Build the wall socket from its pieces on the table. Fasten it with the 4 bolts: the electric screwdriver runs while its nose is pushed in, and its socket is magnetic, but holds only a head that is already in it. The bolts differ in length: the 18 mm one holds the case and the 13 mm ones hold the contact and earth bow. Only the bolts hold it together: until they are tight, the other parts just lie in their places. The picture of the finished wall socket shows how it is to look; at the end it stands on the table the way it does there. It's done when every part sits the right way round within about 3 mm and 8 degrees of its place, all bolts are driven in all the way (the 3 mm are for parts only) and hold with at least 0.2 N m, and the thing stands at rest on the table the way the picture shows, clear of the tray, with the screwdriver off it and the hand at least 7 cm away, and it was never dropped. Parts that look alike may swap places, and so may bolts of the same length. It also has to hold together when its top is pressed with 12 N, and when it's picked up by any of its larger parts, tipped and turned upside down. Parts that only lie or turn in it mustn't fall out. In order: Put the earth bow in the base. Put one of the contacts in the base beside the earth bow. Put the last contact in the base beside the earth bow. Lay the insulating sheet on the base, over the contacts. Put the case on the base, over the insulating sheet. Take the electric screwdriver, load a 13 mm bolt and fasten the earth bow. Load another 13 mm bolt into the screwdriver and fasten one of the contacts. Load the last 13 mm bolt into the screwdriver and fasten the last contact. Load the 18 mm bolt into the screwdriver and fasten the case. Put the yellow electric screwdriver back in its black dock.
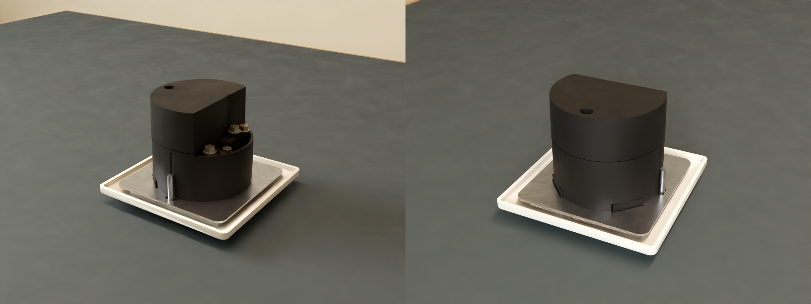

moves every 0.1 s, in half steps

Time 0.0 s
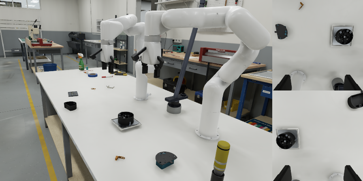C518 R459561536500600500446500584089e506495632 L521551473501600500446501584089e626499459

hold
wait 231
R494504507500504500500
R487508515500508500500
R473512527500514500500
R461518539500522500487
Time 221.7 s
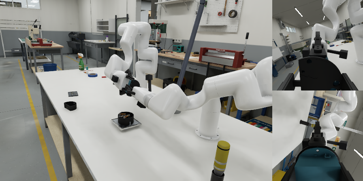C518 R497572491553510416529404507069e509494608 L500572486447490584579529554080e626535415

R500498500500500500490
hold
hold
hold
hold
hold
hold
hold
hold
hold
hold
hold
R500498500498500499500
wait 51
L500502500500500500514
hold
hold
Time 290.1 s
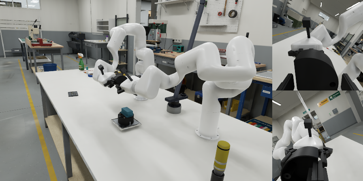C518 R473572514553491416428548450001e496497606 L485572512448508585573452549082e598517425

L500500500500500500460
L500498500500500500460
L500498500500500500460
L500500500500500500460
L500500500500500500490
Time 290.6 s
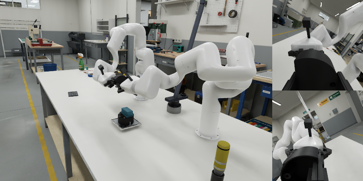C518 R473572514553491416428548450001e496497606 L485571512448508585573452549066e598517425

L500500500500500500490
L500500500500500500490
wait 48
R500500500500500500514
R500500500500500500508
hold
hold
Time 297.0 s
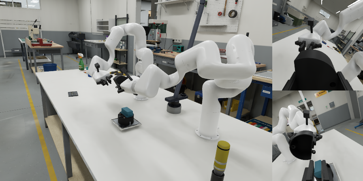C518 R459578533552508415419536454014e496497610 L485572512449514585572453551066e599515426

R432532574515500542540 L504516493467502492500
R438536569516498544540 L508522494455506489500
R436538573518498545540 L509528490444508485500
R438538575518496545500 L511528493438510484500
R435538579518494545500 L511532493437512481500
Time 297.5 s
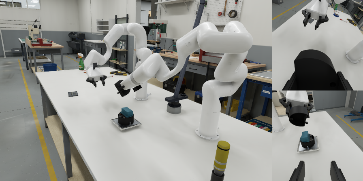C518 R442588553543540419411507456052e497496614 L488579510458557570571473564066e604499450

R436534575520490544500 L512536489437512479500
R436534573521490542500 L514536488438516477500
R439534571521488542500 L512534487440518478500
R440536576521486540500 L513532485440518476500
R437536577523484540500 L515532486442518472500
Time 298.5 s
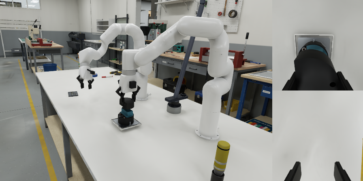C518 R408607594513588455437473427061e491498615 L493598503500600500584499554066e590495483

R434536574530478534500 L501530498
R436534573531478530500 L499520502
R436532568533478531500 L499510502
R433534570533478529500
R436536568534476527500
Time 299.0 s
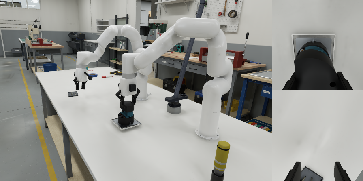C518 R391616614495598482460482410061e484501613 L493602503500600499584500554066e588496486

R440534570532476524500
R445530565529480521500
R455524553525484516500
R465520540521488513500
R480514525514492508500
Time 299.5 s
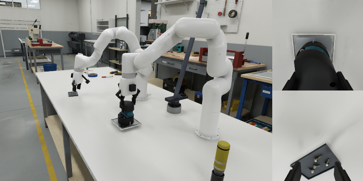C518 R379622629481598503477499403061e476506611 L493602503500600499584500554066e588496486

R488506511507496506500 L500500500
R496504505
hold
hold
R501500498
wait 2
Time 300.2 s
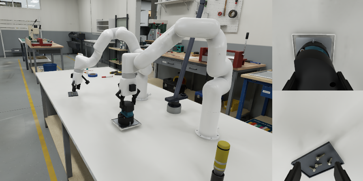C518 R378623630480598505478500403061e475506610 L493602503500600499584500554066e588496486

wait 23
L500504500
L500512500
L500522500
L499528502502502501500
L498526501
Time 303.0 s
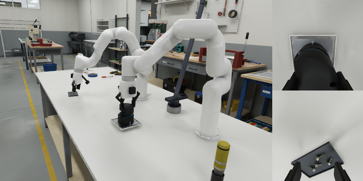C518 R378623630480598505478500403061e475506610 L493607503501600500585500553066e586496488

L501520498
L499510498
hold
hold
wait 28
L501500502
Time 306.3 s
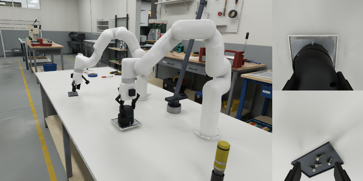C518 R378623630480598505478500403061e475506610 L493609503500600500585500553066e585497489

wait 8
L502500501
hold
hold
hold
hold
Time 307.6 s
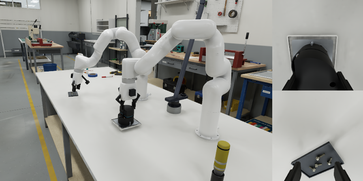C518 R378623630480598505478500403061e475506610 L493609503500600500585500553066e585497489

hold
hold
hold
hold
hold
hold
hold
hold
hold
hold
hold
hold
hold
hold
hold
hold
hold
hold
hold
L501498498499500502500
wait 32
L500502500
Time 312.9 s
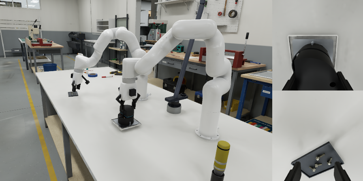C518 R378623630480598505478500403061e475506610 L493609503499600500585501553066e585496488

hold
L500504500
hold
L500504500
hold
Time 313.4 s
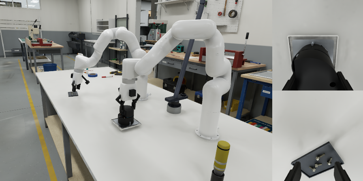C518 R378623630480598505478500403061e475506610 L493610503499600500585501553066e585497489

L500504500
L500504500
hold
L501502498
L501504498
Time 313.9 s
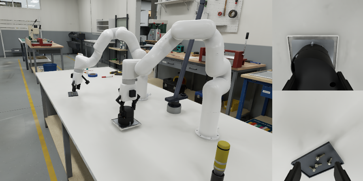C518 R378623630480598505478500403061e475506610 L493610503499600500585501553066e585497489

L500504500
hold
L500502500
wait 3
Le497500491
hold
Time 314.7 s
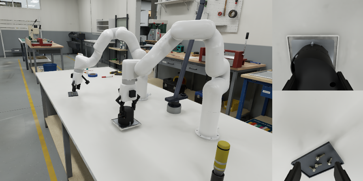C518 R378623630480598505478500403061e475506610 L493611503500600500585501553066e584497488

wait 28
L502502501
hold
hold
hold
hold
hold
hold
hold
hold
hold
hold
Le496500493
hold
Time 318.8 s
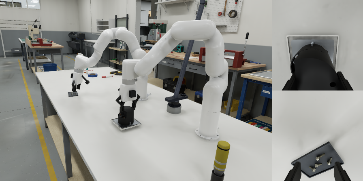C518 R378623630480598505478500403061e475506610 L493611503500600500585501553066e584497487

hold
hold
hold
hold
hold
hold
hold
hold
hold
hold
hold
hold
hold
hold
hold
hold
hold
hold
hold
hold
hold
hold
hold
hold
hold
hold
hold
L499502502
L499500502
hold
hold
L500502500
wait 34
L500502500
hold
hold
hold
hold
hold
hold
hold
hold
hold
hold
hold
hold
hold
hold
hold
hold
hold
hold
hold
hold
hold
hold
hold
hold
hold
hold
R500500500500496500500 L500502500500498500514
R500500500501490498500
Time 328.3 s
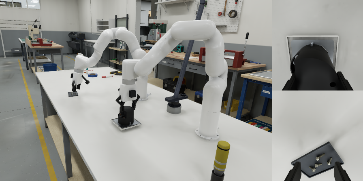C518 R378623630480598504479500402061e475506610 L493611503500600500585501553066e584497487

R500500500503484497500
R499500498504472495500
R497502495504460493500 L500498500
R497500495505448491500 L500494500
R498500493505440489460 L500486500
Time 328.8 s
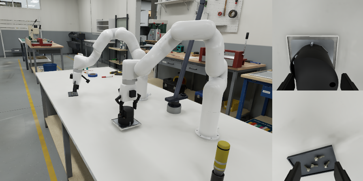C518 R378623629484599502510504401061e474507613 L494611503500600500584501554080e584497487

R495500494503438489460 L498478499
R497502495503436490460 L499468496
R498502493501434490460 L503460490500498500500
R498500493501434490464 L508450479499494502500
R496498493500434492500 L517448465499492502500
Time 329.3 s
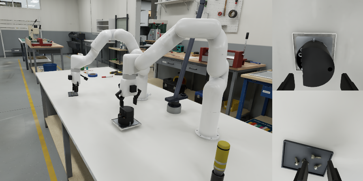C518 R377623627493600498564503423031e471509617 L494601501499600500583501555080e590495483

R498500493498434491500 L526450449499488502500
R498500493497436491500 L533456439499484502500
R498500493496436493500 L540462429499480502500
R495500494493434494500 L547470418499476504500
R497502495493436494500 L551476419501478504480e575504474
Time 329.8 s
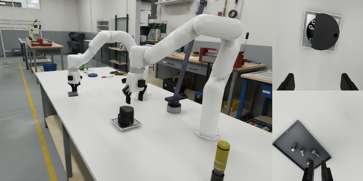C518 R376623625503600494597496475014e467512621 L504590484495600499573504568080e606494472

R497500495493436494500 L551476419501478504500
R498500491491434495500 L552474417499476504500
R498500493489436495500 L552476417499478504500
R497502495489436495500 L551478415501478504500e568520489
R496502493487436496500 L553480414501476504500
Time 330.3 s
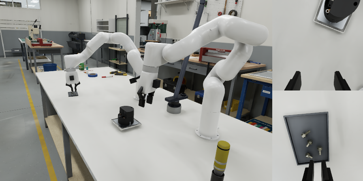C518 R375623624512599491593492535014e464515625 L517584461491600498557507582060e627497468

R495502494486436498500 L554484418501476502500
R495498494486438498500 L553482420501476504500
R497498491486442498500 L554482418501478504500e552524509
R497498495489452497500 L556482419501478504500
R499500498490464497500 L558488419501476502500
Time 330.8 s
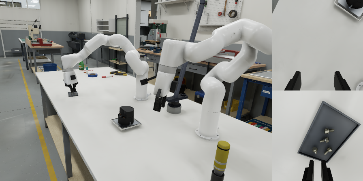C518 R374623622519597487565497576014e460520629 L530580442487599497540508591060e642504471

R497500495494476500500 L556490419501476504500e532518520
R500502500496486499500 L556490417503476505500
L553488420503478505500
R500500500 L553488420501478504500e512508516
L553490420501478504500
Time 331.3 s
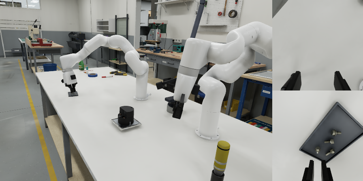C518 R374623622522597487552500585014e459522630 L546576418483598496518507598060e648507476

L558494419503476505500
R500500500 L558494424503478505500e502500509
L564492419503476505500
L559492422503476505500
L559498422505476506500e490492493
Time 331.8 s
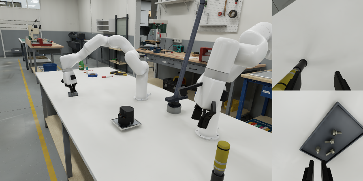C518 R374623622522597487552500585014e459522630 L562575397479598495496504600060e647507478

L559502422505478506500
L555506429503480505500
L546504443501482504500e491494489
L540504456501486502500
L526502470501492502500
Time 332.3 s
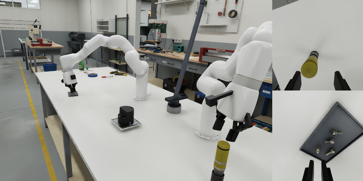C518 R374623622522597487552500585014e459522630 L576576380475597495478500598060e645505475

L513502483
L506500493500498500500
hold
hold
hold
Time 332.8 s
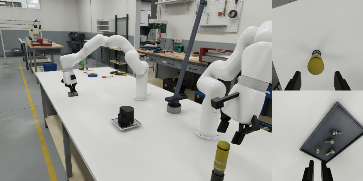C518 R374623622522597487552500585014e459522630 L578576378475597495477499597060e644504474

hold
L500500500
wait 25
R500502500 L500504500
R500506500 L499510498
R500514500 L494524498
R500524500 L490534497e497498491
R500526500 L488548498498500499500
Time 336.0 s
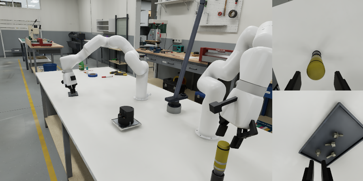C518 R374626622522597487552500585014e458523630 L577580377475597495477499597060e643504473

R500522500 L487550496
R498514499 L486548498
R500512500 L491540495e491496483
R502506501 L495528496
L497516497
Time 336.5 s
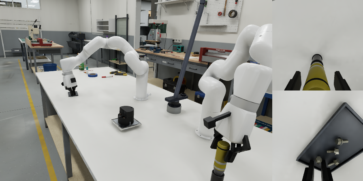C518 R374630622522597487552500585014e457524630 L574591376475597494477500597060e640503468

L496508499
R502504501500500500500
L500500500
R502504501500500500486 L501498498500500500460
L500500500500500500460
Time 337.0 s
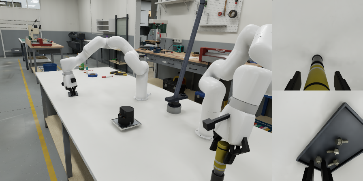C518 R374630622522597486552500585014e457524630 L574592376475597494477500597060e639502468

L500500500500500500460
L500500500500500500460
L501498498500500500460
R500498500 L500500500500500500460
hold
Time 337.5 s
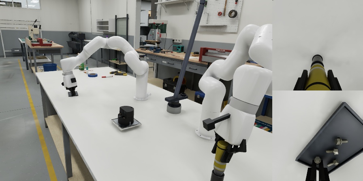C518 R374630622522597487552500585004e457524630 L574592376475597494477500597036e639502468

hold
R500502500
R500498500
R502488501
R500472500 L500494500
R498456499 L500486500
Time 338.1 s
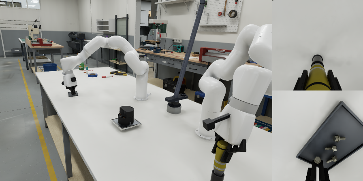C518 R374627622522597487552500585004e458523630 L574592376475597493477500597036e639502468

R499458498 L501466498
R498466499 L501444496
R502484499 L500426494e512506514
L497418495
R500498500 L499418498
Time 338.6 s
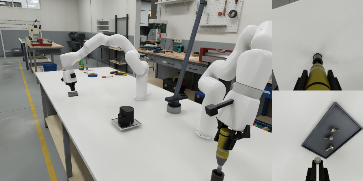C518 R374620621522597486552500585004e460520630 L574579375475597494476500597036e641503471

L496424501e506502508
L499440502
L499460502
L500478500
hold
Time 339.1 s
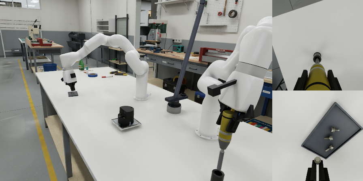C518 R374620622522597486552500585004e460521630 L573565376475597494477500597036e642503473

L500496500
hold
hold
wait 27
L496496505
L493494515500502500500
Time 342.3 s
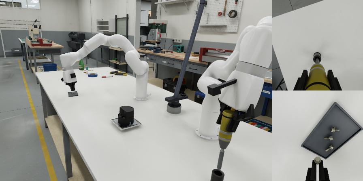C518 R374620622522597487552500585004e460521630 L573565376475597494476500597036e642503473

L483490530499506498500
L474486544499508498500e517508513
L459480561499512498500
L454476570499514498500
L449476574501514498500e514508510
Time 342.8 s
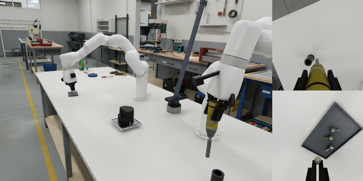C518 R374620622522597486552500585004e460521630 L565561389476597494485502599036e645505477

L449478572501514498500
R506500495501504498500 L447476572499514498500e510506501
R514498489503510497500 L447476572499514496500
R523494478505518491500 L450474575499514498500
R531490467506528487500 L452476577501516498500e504502495
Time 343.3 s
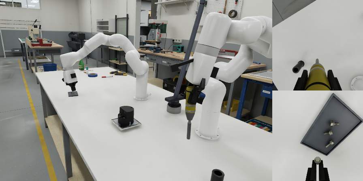C518 R377620619524596487558497581004e461519628 L552556409479598496498503600036e647506478

R547490456510540482500 L451476579501516498500
R556488446513548479500 L450480575499514496500
R563488437516554475500 L449484579499518496500e489494486
R562486439519556472500 L448486583499524496500
R562486439519556472500 L448486583499530498500
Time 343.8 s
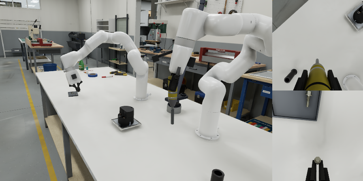C518 R391616605536592485585474546004e465514622 L538551430481598499515504599036e646505476

R563486437521554473500 L448490585499536496500e476486476
R565486438523554471500 L447494586500540494500
R563486437525554472500 L443498585500542494500
R563488437525552472500 L440498589502544494500e451478477
R560486430528552471500 L440494590501546496500
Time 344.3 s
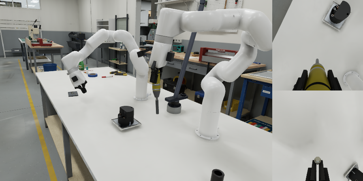C518 R408613588550584482585448493004e469510616 L523550454488599504550502587036e635500470

R559486436529550471500 L443492585501544496500
R560482439532550470500 L443494585501544496500
R561480437532548470500 L441496587503544497500
R560482439534546470500 L439494586502544499500e428484503
R562484439536544471500 L438498590503544497500
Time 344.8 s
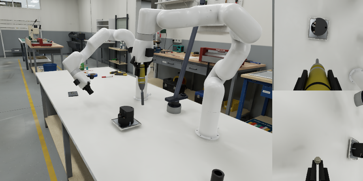C518 R423609572562576480558438447004e473508610 L509549474493599510578499562036e618495470

R561482437536544471500 L438496588504544499500
R565484436538542470500 L438494588506544500500
R566486434541542468500 L437494585506544500500
R566488432541540468500 L441496585506544500500
R565490436540538470500 L445498586506544500500
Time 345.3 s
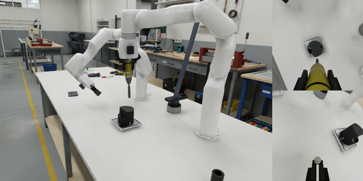C518 R442604553574563478509457410004e476507604 L491548500501599516598496521036e596494478

R566488440542536471500 L445498586506544502500
R565484442542534471500 L444496583508544502500
R563484444537528474500 L442494583510542503500
R561490451530524478500 L442494581510542503500
R557494463521516485500 L451498573508536502500
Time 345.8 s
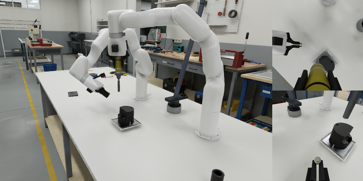C518 R459601538582552476476493403004e479506600 L476548523507597521598497480036e575500489

R547494474513510491500 L462498557506528502500
R536496484 L473498540506518502500
R523502494 L487504523504510501500
R509502498 L494502507
hold
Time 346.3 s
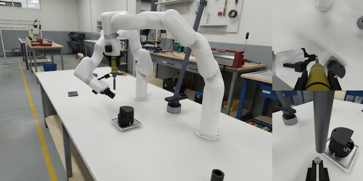C518 R467601534583550475471500404004e482504599 L470549533510597524594499465036e565506493

hold
hold
hold
hold
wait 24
L500502500
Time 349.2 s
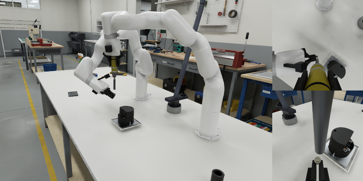C518 R467601534583550475472500404004e482504599 L470549533510597524594499465036e566506493

L502508501
L501514502
L501518504
L501518502
L500514500
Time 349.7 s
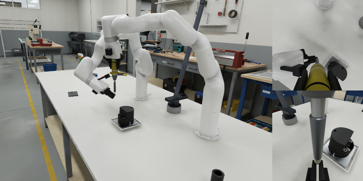C518 R467601534583550475472500404004e482504599 L471554533510597524594499465036e567505493

R500498500
L500500500
hold
hold
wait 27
L500500500
